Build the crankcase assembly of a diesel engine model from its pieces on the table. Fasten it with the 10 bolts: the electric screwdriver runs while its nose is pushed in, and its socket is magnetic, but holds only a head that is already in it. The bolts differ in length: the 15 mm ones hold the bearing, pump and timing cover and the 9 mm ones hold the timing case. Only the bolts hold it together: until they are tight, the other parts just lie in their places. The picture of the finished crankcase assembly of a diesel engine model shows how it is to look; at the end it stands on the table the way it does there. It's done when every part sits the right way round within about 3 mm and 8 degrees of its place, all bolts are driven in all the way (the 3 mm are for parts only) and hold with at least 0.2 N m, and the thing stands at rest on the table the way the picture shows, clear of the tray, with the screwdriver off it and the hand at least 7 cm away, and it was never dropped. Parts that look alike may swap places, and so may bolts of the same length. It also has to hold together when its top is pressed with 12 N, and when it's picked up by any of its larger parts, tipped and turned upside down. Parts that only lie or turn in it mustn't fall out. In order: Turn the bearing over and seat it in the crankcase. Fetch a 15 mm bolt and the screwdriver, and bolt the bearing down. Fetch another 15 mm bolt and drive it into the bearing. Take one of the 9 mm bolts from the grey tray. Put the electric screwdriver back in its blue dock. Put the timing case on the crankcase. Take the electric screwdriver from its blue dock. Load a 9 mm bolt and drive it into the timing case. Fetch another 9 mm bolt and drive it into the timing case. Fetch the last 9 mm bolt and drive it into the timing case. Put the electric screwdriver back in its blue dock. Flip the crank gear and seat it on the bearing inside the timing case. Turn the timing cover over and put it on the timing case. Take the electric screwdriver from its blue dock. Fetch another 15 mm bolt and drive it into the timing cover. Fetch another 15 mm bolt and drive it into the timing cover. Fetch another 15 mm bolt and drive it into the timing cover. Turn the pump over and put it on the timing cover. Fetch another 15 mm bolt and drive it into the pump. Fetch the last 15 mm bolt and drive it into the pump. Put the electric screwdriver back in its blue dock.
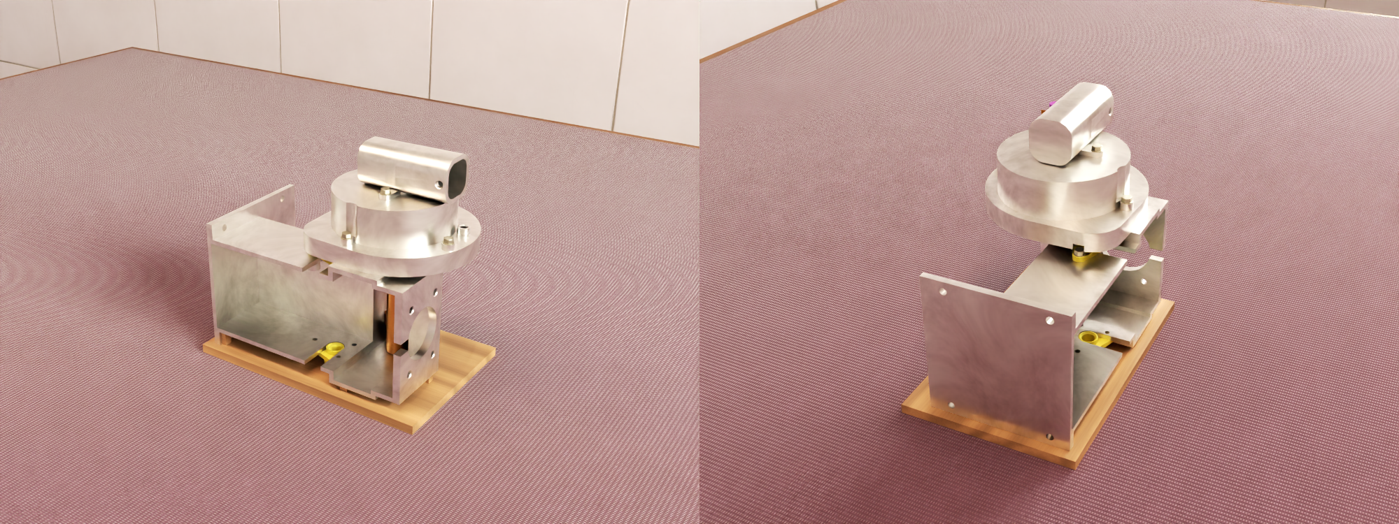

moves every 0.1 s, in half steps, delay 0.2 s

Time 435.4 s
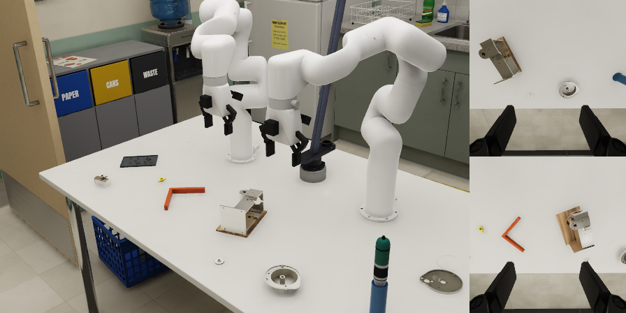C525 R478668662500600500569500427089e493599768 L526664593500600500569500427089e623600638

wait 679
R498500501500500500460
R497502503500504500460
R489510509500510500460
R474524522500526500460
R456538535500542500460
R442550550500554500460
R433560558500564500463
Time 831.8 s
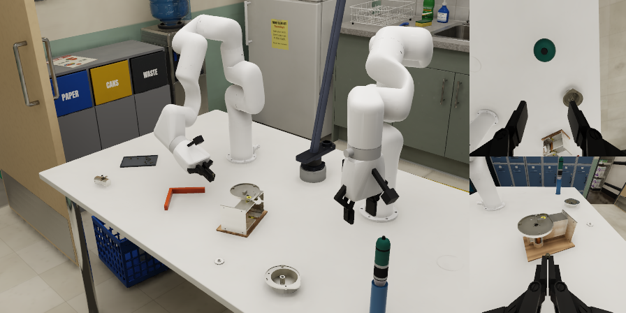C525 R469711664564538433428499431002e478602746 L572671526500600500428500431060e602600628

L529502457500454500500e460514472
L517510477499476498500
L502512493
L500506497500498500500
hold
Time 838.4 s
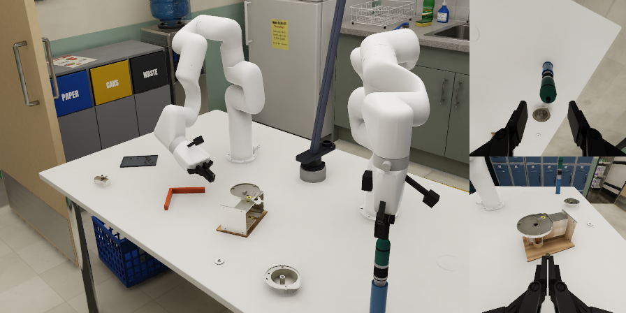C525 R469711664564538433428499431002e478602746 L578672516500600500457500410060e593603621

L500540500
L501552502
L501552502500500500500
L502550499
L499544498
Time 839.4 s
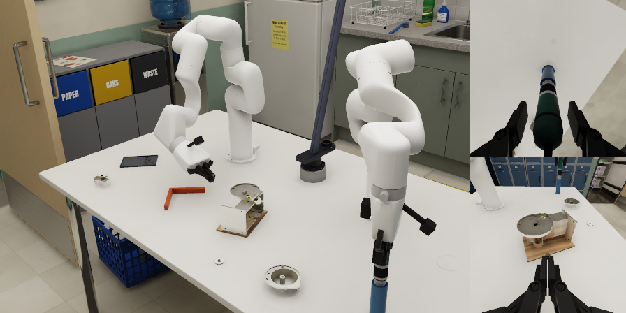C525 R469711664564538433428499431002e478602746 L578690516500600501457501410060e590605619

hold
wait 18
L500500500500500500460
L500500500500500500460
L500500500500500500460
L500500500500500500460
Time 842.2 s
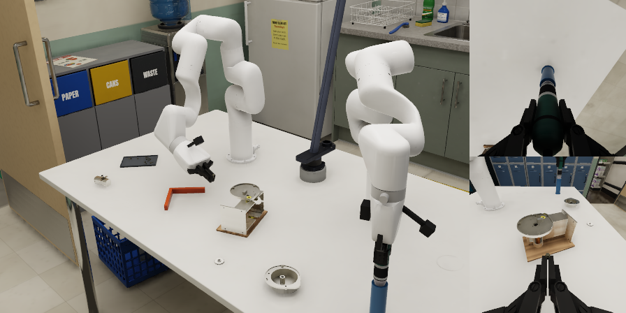C525 R469711664564538433428499431002e478602746 L578691516500600501457501410033e590605619

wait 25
L500498500
L500496500
L500488500
L500472500
L502456499
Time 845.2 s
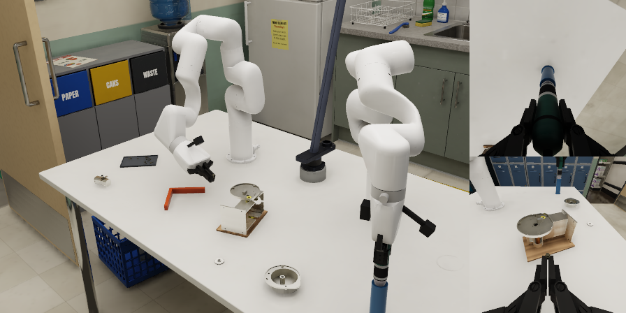C525 R469711664564538433428499431002e478602746 L578690516500600501457501410033e590604619

L499440498
L497434500
L497430497
L502432499
L500434500
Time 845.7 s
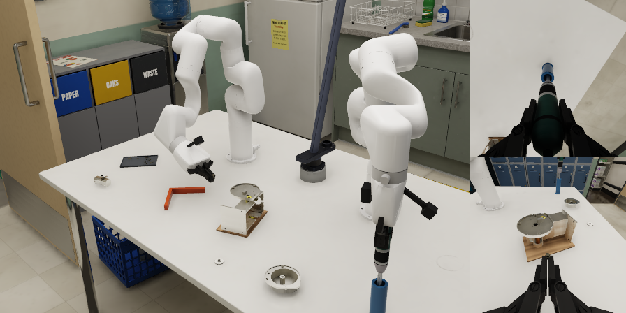C525 R469711664564538433428499431002e478602746 L578674516500600501457501410033e593603621

L498436504500502500500
L492442512500504500500
L478452527500506500500
L458468549500510500500
L444480570500514500500
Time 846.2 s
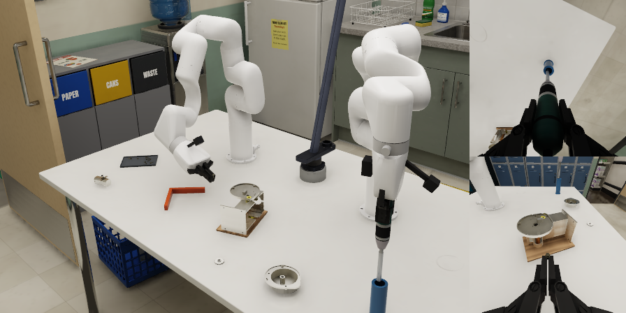C525 R469711664564538433428499431002e478602746 L575660520500600500454500411033e596602623

L442490579500516500500
L440492584500518500500
L435494587502518499500
L432492590501518502500
L434492589501518502500
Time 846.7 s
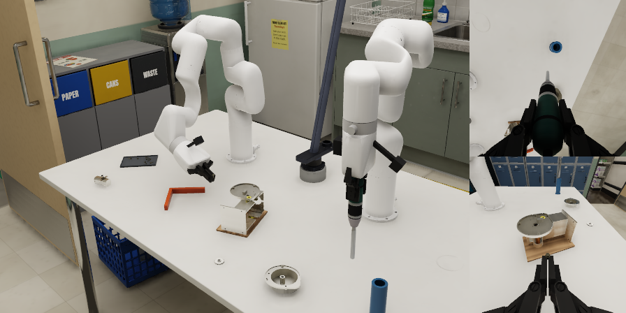C525 R469711664564538433428499431002e478602746 L561658539500600500443500418033e611599633

L438494585500518500500e540502513
L435494587502520499500
L438494585502518499500
L438494585501518502500
L435496587501518502500
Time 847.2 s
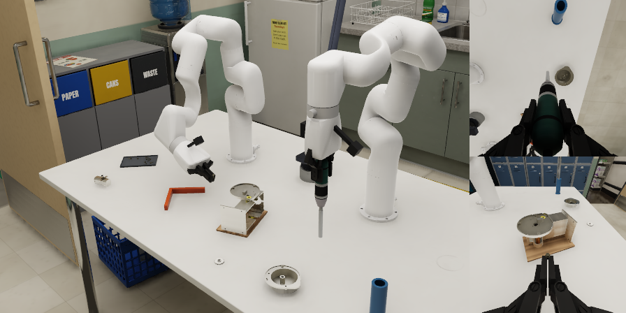C525 R469711664564538433428499431002e478602746 L543657564500600500429500430033e620599636

L437494586500518500500
L437492583500518500500
L437492586500518500500
L437492586500518500500
L437492586500518500500e485498495
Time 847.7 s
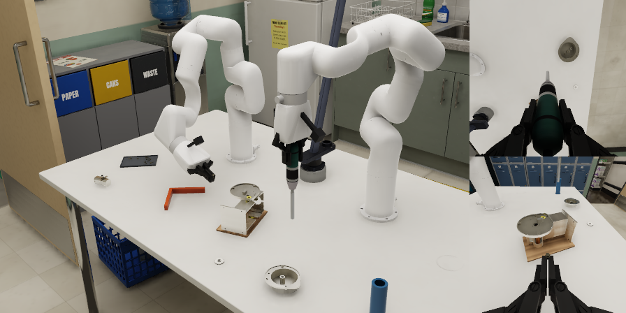C525 R469711664564538433428499431002e478602746 L526656587500600500418500442033e620599638

L437492583500518500500
L436494585500518500500
L434494586501518502500
L435492587501518502500
L437492586500518500500
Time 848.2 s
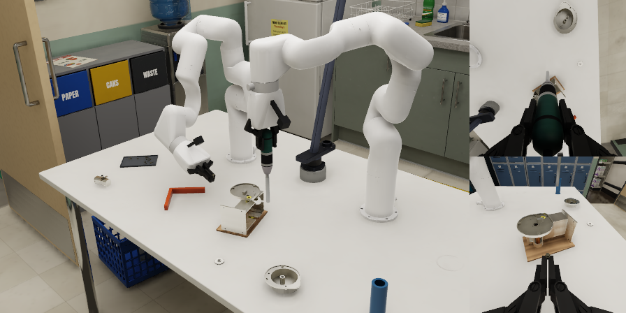C525 R469711664564538433428499431002e478602746 L512654607500600500411500455033e613598638

L437492586498518501500
L434494586500518500500
L436494585500518500500
L438494585500518500500
L437492586498518501500
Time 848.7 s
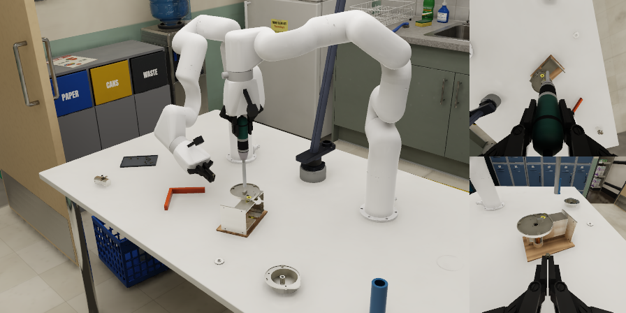C525 R469711664564538433428499431002e478602746 L495653629500600500405500470033e600599640

L437492583500516500500
L436494585501518502500
L442498582500518500500
L446498573498516501500
L454506563500512500500
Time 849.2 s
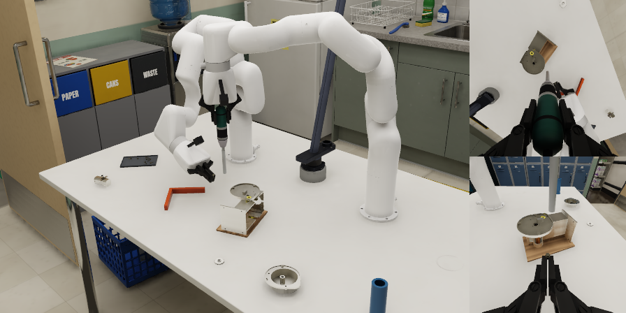C525 R469711664564538433428499431002e478602746 L479652652500600500401500486033e584603644

L470512539501508502500
L483514517
L494510508
hold
L500500500
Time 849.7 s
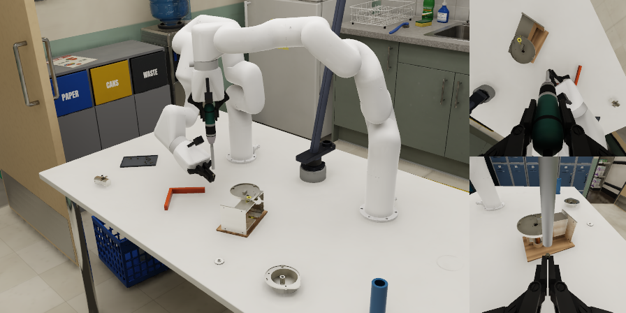C525 R469711664564538433428499431002e478602746 L472655662500600500400500492033e576606647

hold
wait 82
R500498500
R500496500
R500490500 L500498500500498500500
R500486500 L500498500500496500500
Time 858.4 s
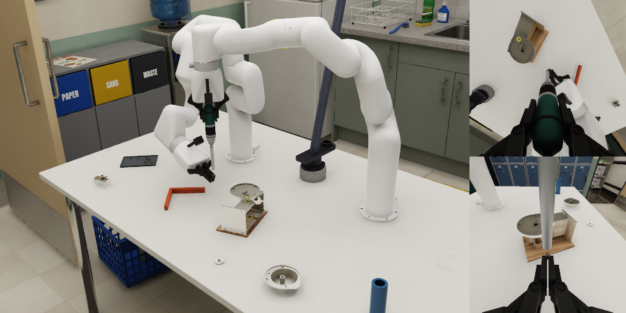C525 R469711664564538433428499431002e478602746 L472655661500600500400500492033e576606647

R500484500502500499500 L500498500500496500500
R501486502 L500498500500496500500
R501488502
R498490501 L500498500500504500500
R497494500 L498498501500514500500
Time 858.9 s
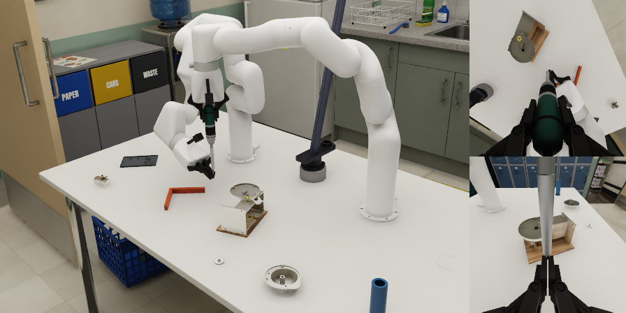C525 R469707664564538433428500431002e481601749 L472655661500600500401500489033e576606647

L498498501500534500500
R500498497 L500498500500550500500
L500500500500554500500
L500498500500540500500
R501500502 L500496500500502500500
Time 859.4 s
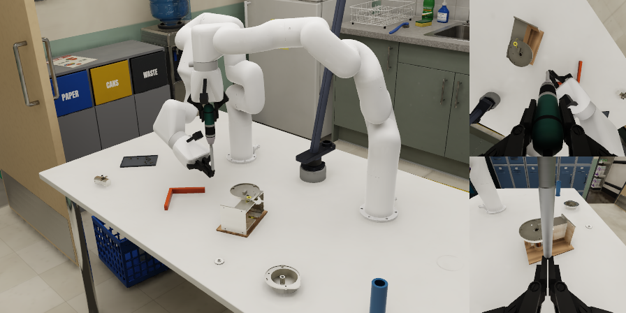C525 R469706664564538433428500431002e482601749 L472655661500600500402500521033e576606647

L500496500500468500500
R500500503 L500498500500450500500
R498500501 L500498500500452500500
L500498500500476500500
R499500498 L502498499500504500500
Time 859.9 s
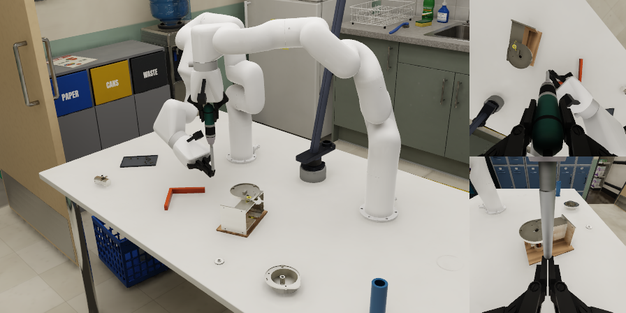C525 R469706664564538433428500431002e482601749 L472655662500600500400500499033e576606647

R500500497 L500498500500522500500
L500498500500528500500
L500498500499524498500
R501498502 L501498502500518500500
L500498500
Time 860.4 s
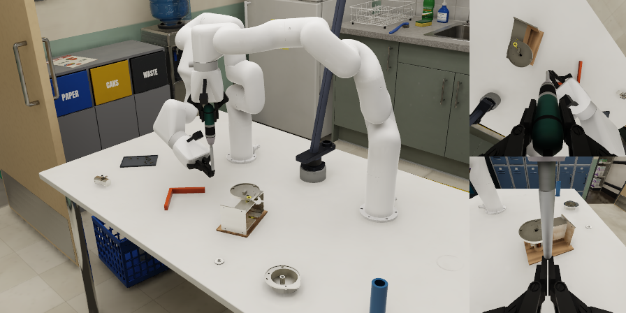C525 R469706664564538433428500431002e482601749 L472655661500600499401500513033e576606647

R498500501
hold
hold
hold
hold
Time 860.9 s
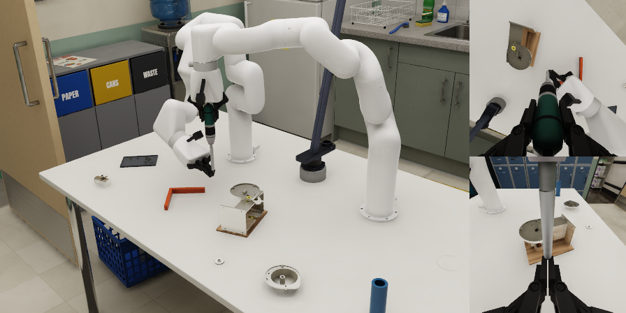C525 R469706664564538433428500431002e482601749 L472655661500600500401500517033e576606647

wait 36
R500500500500500500514
R500500500500500500503
L500496500
R498500501 L501494502
R492502509 L509492498
R480504523501500502500 L521488490
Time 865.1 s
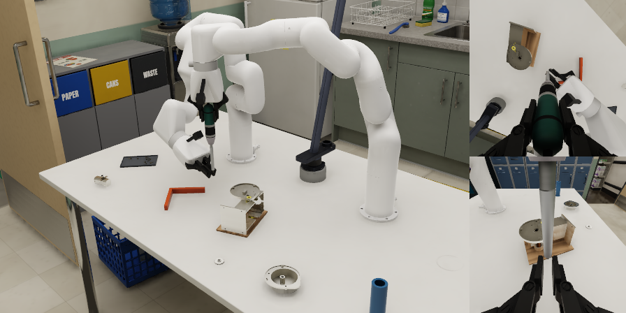C525 R469706664564538433428500431008e482601749 L472655661500600500401500517033e576606647

R465508539507500505500 L540490479
R452510555513500509500 L563502466
R440514571520500514500 L584516459
R433516582524500519500 L591522456
R431520586528500521500 L582524461
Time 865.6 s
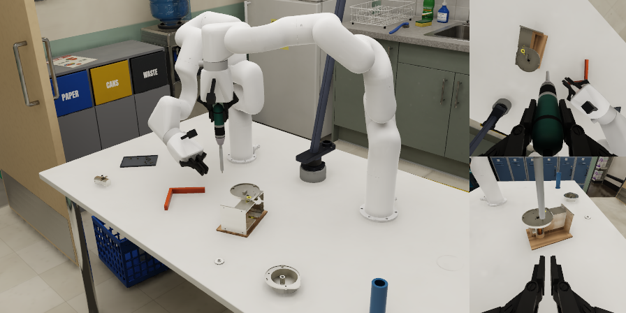C525 R458709678560550438427502431008e482600752 L487656654500600500401500517033e590601644

R431520586530500522500 L559524470
R430520584531500524500 L537520484
R426520585529502525500 L516510491
R429518583528500523500
R425518588531502524500 L500498500
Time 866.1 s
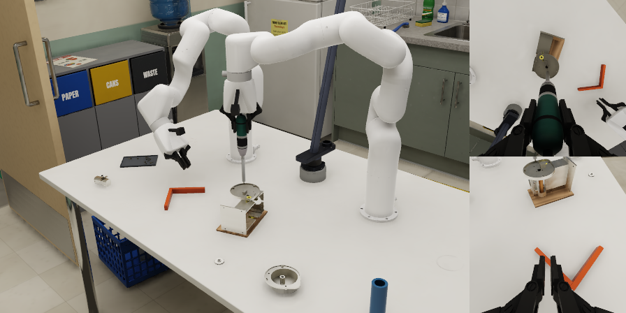C525 R440714701547575453426504433008e486599758 L498661648500600500401500517033e605598642

R430516584531500524500
R430518587529502525500
R430518587529502525500
R431518586529502525500
R427516587529502525500
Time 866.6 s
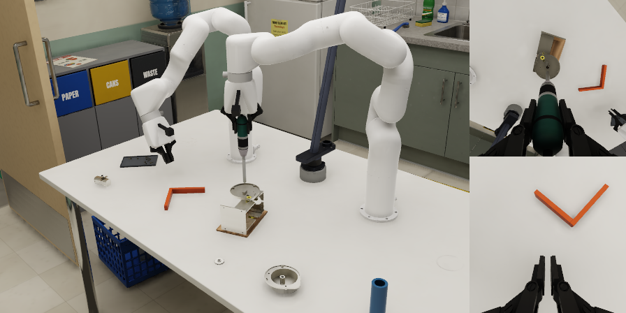C525 R423718721531591471423506436008e487599760 L498661648500600500401500517033e605598642

R427516587529502525500
R429516586528502526500
R430518587528502526500
R428518588528504526500
R430518584528504526500
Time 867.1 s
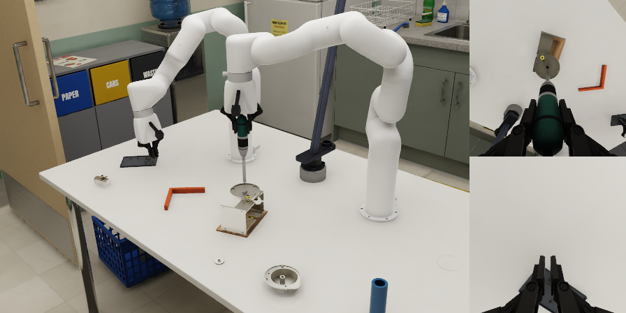C525 R405722744509599495421504439008e483599760 L498661648500600500401500517033e605598642

R430516584528502526500
R435518577527502525500
R444520570521502521500
R461524550514500517500
R475520529509500511500
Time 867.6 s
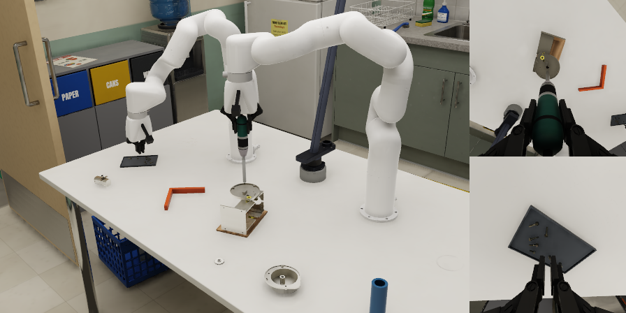C525 R387727767488598518419501442008e474601758 L498661648500600500401500517033e605598642

R489514509
R496506501
hold
hold
hold
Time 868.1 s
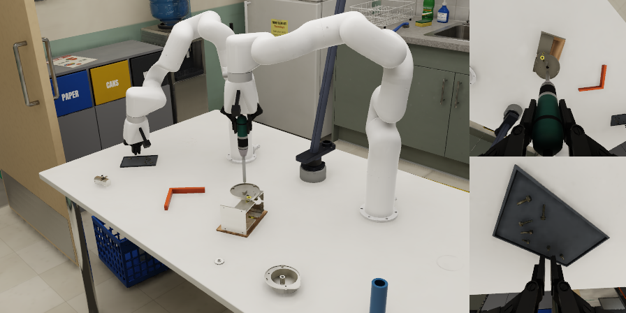C525 R385730769485597521419500442008e470603757 L498661648500600500401500517033e605598642

hold
hold
hold
hold
hold
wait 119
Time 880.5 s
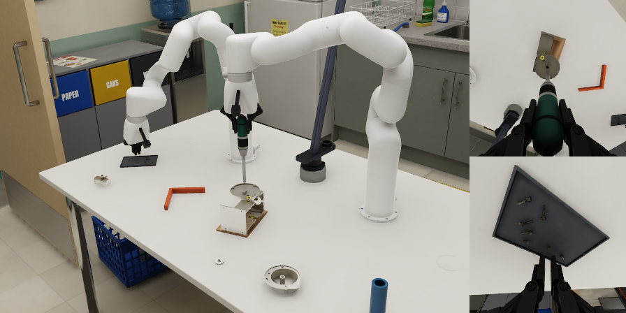C525 R385730769485597521419500442008e470603757 L498661648500600500401500517033e605598642

hold
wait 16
R498504501 L500502500
R496508501 L500508500
R497514503 L498516501
R495516504 L498518501
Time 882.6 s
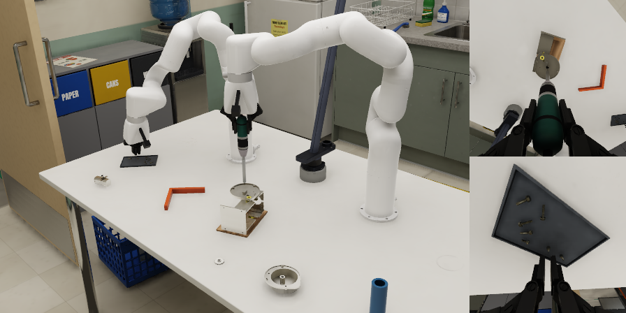C525 R385731769485597521419500442008e469603757 L498662648500600500401500517033e605598642

R497520505 L500514500
R497516503 L500506500
R498512501 L500502500
R498508501 L500504500
R498504501
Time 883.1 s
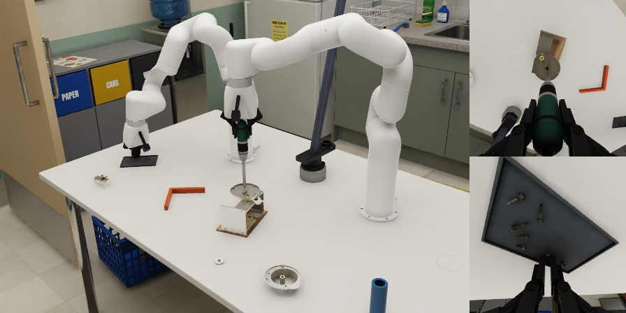C525 R384735770485597521419500442008e465605756 L498665649500600500401500517033e604598642

L499500498
L500500500
L500502500
hold
hold
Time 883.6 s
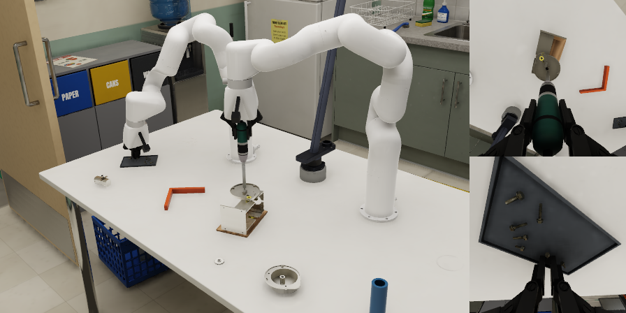C525 R384735770485597521419500442008e465605756 L498667649500600500401500517033e604598642

L497500500
L497502500
L500502500
hold
L500498500
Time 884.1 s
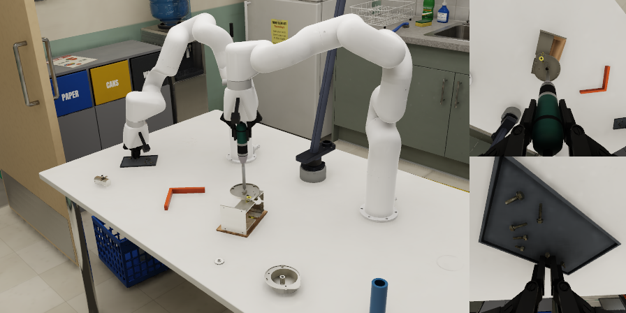C525 R384735770485597521419500442008e465605756 L498667649500600500401500517033e604598642

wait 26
R500504500500500500495
hold
hold
R502504499501500502495
R502498499
hold
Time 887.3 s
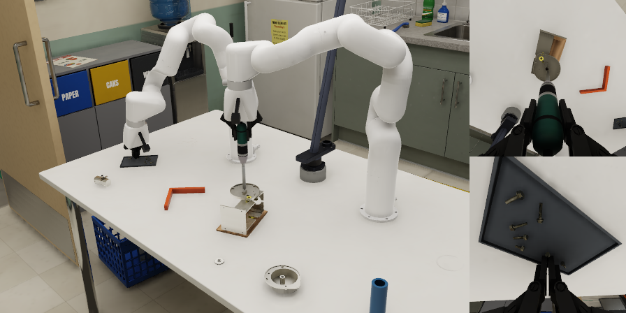C525 R384735770485597521418500442002e465605756 L498667649500600500401500517033e604598642

R500504500
hold
hold
hold
hold
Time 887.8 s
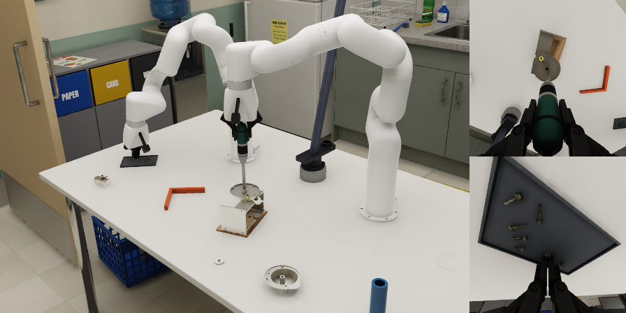C525 R384735770485596521419500442002e465605756 L498667649500600500401500517033e604598642

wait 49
R501502502
R501500502 L500500500
R503494500 L500502500
R508480493497498497500 L500506500
R514470480495498494500 L500508500
R528468460490500488500 L500512500
R549472437484498485500 L501514502
R559474425480498480500
